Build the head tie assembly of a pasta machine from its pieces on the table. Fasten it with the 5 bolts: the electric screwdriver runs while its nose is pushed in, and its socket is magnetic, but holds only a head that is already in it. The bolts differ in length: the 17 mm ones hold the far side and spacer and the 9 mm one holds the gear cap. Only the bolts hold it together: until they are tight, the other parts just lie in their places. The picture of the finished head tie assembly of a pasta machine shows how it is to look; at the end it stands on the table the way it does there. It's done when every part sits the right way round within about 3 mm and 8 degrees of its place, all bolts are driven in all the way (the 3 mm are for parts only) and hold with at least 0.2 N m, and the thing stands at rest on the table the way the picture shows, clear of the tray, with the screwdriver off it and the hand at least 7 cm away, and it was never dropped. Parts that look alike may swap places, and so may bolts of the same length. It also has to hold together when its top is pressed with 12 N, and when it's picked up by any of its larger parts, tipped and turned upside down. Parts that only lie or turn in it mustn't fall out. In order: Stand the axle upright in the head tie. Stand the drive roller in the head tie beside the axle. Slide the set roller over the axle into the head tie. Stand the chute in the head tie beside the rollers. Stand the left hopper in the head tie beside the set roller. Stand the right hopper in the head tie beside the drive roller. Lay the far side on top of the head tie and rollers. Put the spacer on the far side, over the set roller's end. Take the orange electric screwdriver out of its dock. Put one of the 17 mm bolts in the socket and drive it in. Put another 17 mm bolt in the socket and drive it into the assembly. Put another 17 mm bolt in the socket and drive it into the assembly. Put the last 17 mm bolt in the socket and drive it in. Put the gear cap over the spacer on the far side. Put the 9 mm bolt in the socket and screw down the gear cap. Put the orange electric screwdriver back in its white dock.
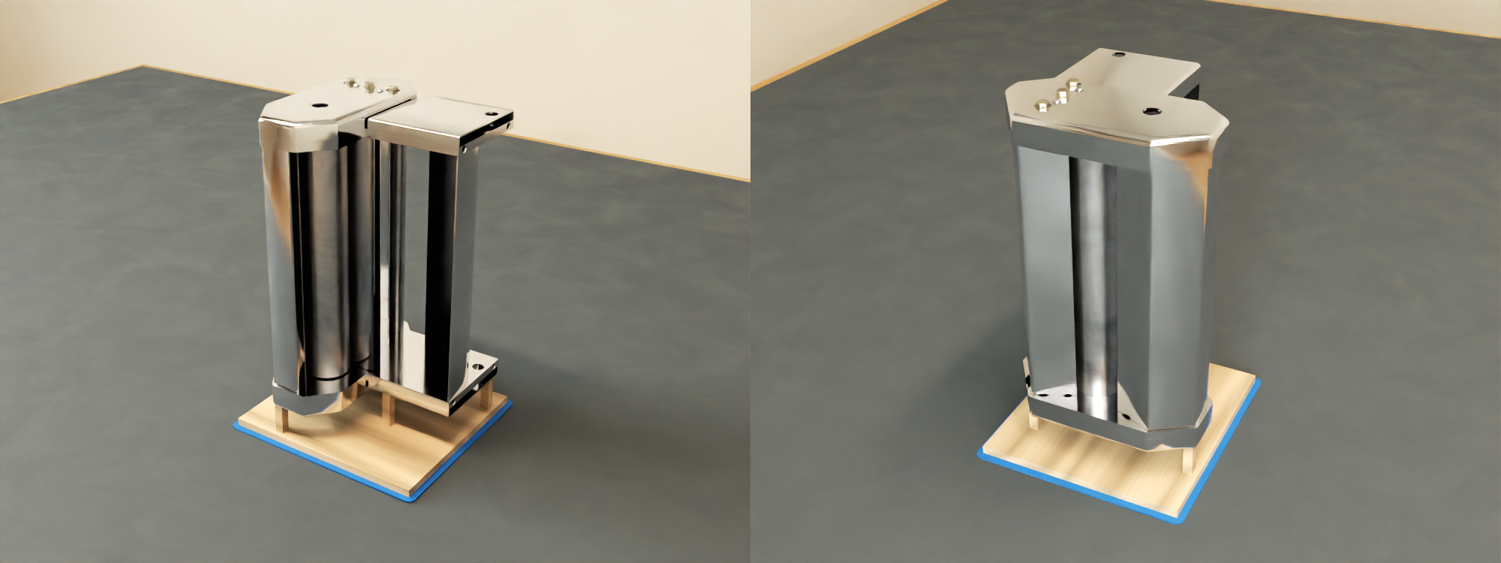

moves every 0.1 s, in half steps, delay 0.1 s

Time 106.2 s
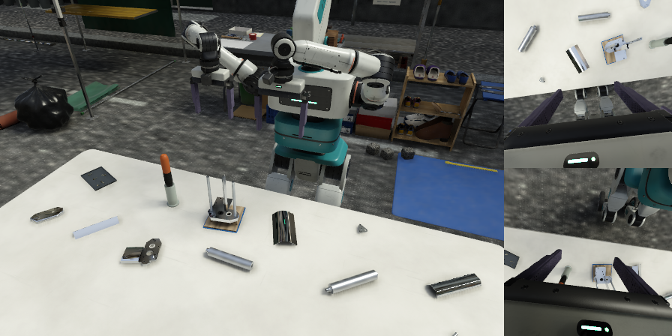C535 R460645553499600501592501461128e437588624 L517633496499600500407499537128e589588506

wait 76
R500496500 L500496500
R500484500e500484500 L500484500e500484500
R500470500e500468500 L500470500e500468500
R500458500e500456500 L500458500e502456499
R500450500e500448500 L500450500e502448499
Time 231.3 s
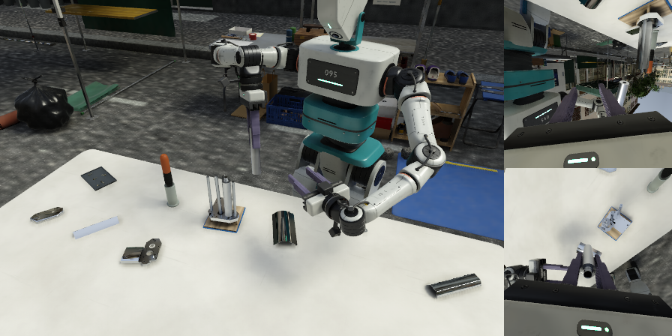C535 R495639488502597474478526594029e471593573 L532662479459510591410512458054e619638460

R441480487521514521500
R447490488522516523500
R455506491521516524500
R464520495520514523500
R477530498514510517500
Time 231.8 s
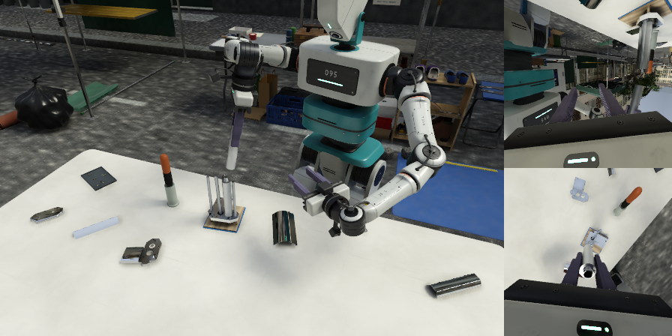C535 R480635485479598497490501599029e484586559 L532662479459510591410512458054e619638460

R490534501508504509500
R497524503504502505500
hold
hold
hold
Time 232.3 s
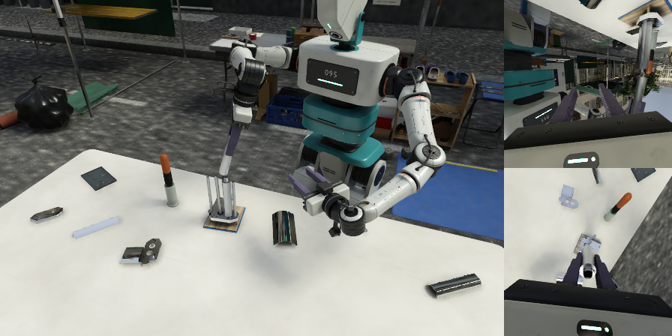C535 R477641485471596506495492600029e489589554 L532662479459510591410512458054e619638460

hold
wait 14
R491506502
R480514504
R477516504
R483510502
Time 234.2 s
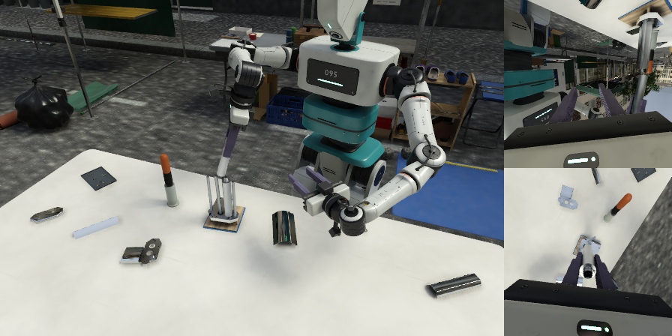C535 R474644486471596506495492600029e488589554 L532662479459510591410512458054e619638460

R490504501498500501500
R493504501
hold
hold
hold
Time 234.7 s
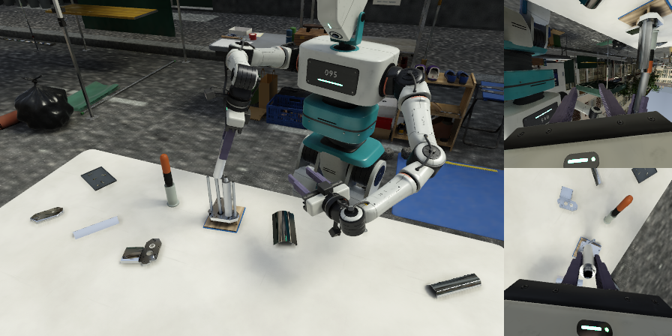C535 R472645486471596505495493600029e486591555 L532662479459510591410512458054e619638460

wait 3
R500500500
R500504500
R498506501
R498506501
R500504500
R503506497
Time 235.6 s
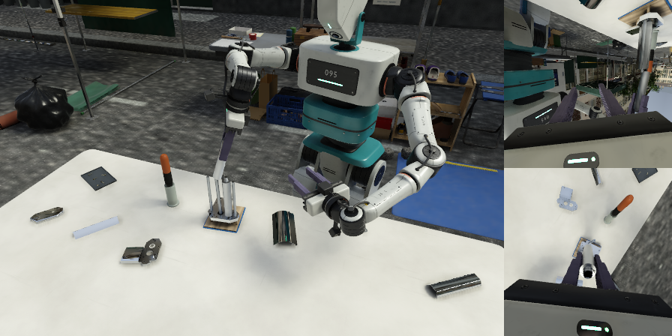C535 R472647486471596505495493600029e486591555 L532662479459510591410512458054e619638460

R503508497
R500498500
hold
hold
hold
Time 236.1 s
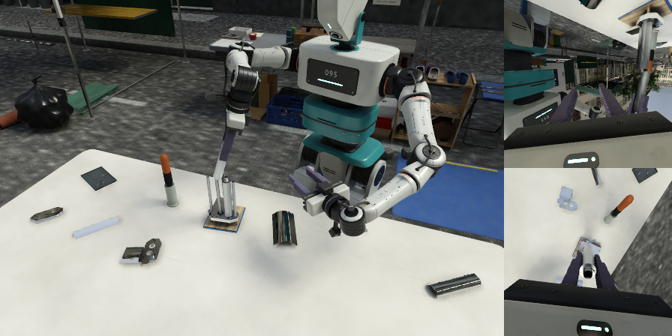C535 R472647486471596505495493600029e486591555 L532662479459510591410512458054e619638460

hold
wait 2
R502500499
R502502499
R500504500
R497504500
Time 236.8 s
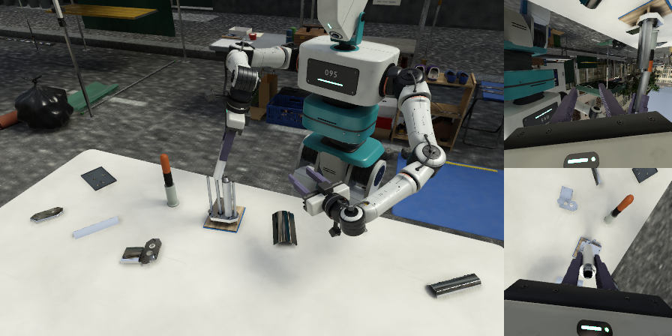C535 R472647486471595505495493600029e486591555 L532662479459510591410512458054e619638460

R496504501
R496504501
R493504501
R493504501
R493504501
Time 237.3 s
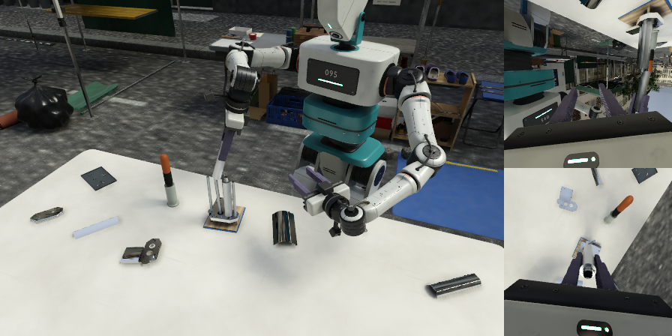C535 R471647486471596505495493600029e486591555 L533662479459510591410512458054e619638460

R490504501499500496500
R487502503498500489500
R484504503497500487500
R484504503497500487500
R486506502497500487500
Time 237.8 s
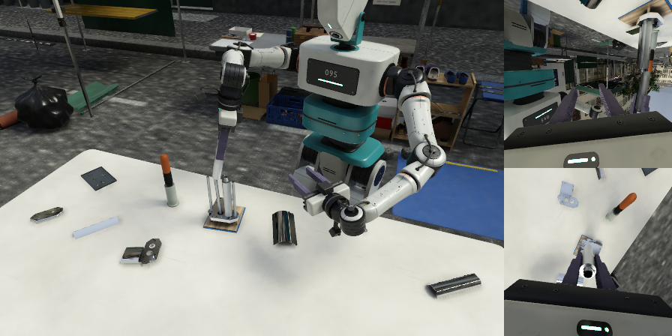C535 R469646486480598503494495600029e484592557 L533662479459510591410512458054e619638460

R487506503497500487500
R487506503498500486500
R487506503497500484500
R489506502497500487500
R491506502496500490500
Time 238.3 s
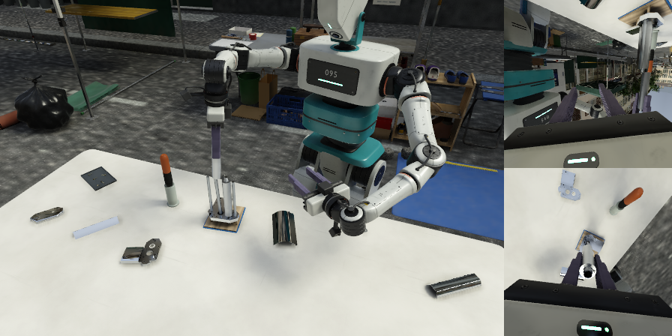C535 R466646487493600500494500600029e482593558 L533662479459510591410512458054e619638460

R493506501498500491500
R496506501499500493500
hold
hold
hold
R499504498
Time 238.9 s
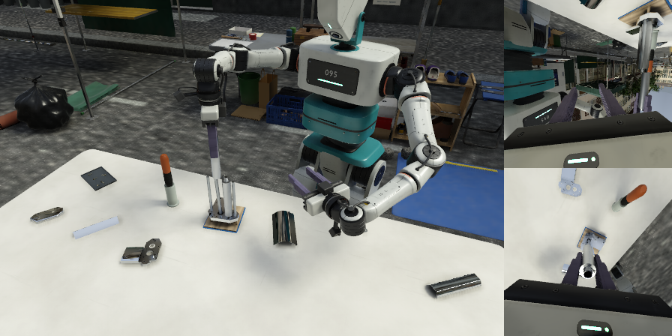C535 R465645487499600499494501600029e481594559 L533662479459510591410512458054e619638460

hold
hold
R500506500
hold
hold
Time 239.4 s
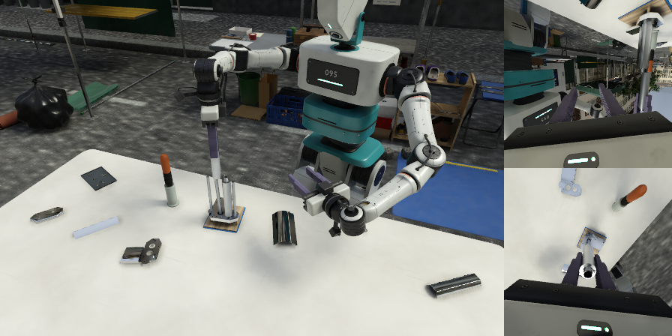C535 R465645487499600499494501600029e482594558 L533662479459510591410512458054e619638460

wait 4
R498502501
R498498501
R500494500
R500490497
R502490496
hold
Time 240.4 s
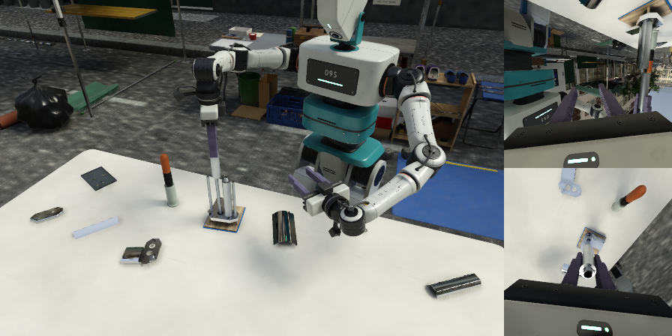C535 R465645487499600499494501600029e482593558 L532662479459510591410512458054e619638460

hold
hold
hold
R501498502500500503500
R510502499502500511500
R519502497506500522500
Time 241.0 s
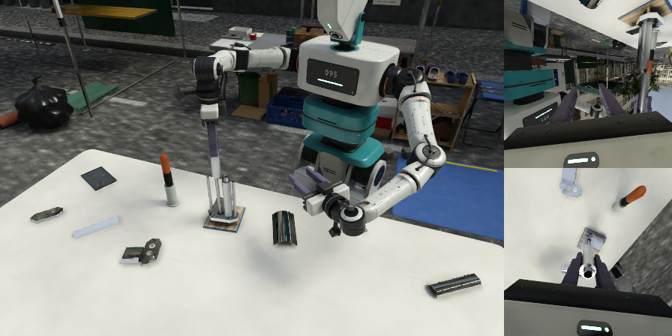C535 R465644487498600499494501600029e482593558 L532662479459510591410512458054e619638460

R524502497507500526500
R524502497507500526500
R520502499504500520500
R514500498505500515500
R509500498504500510500
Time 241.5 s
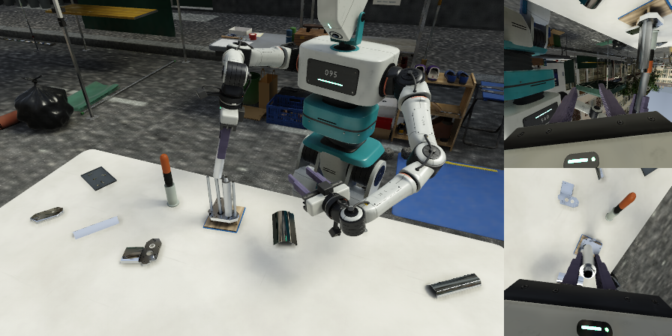C535 R471645486476597504494495600029e484591557 L532662479459510591410512458054e619638460

R507500499501500507500
R504498499501500504500
hold
hold
hold
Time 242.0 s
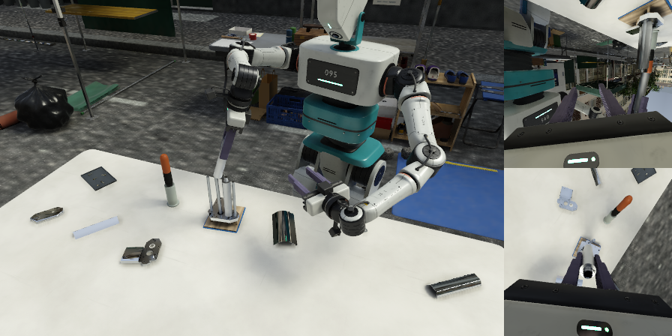C535 R472645486471595506495493600029e486590555 L532662479459510591410512458054e619638460

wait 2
R500502500
R500504500
R501504502
R501504502
R500504500
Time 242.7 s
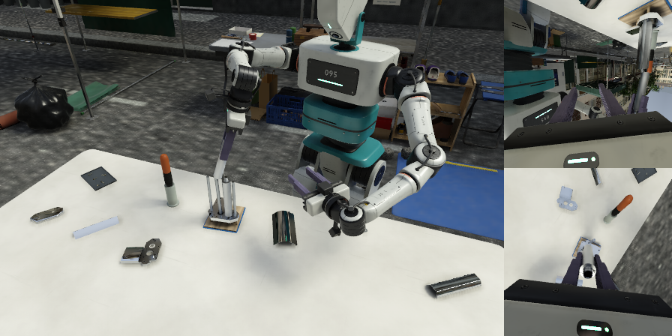C535 R472646486471595506495493600029e486591555 L532662479459510591410512458054e619638460

R500504500
R500506500
R503508500
R502498499
hold
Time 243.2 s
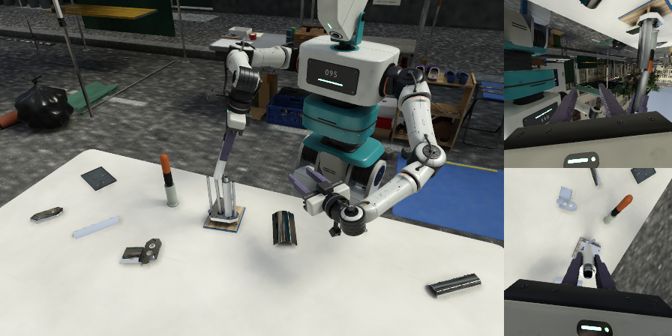C535 R472647486470595506495493600029e486591555 L533662479459510591410512458054e619638460

hold
hold
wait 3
R501500502
R501502502
R500502500
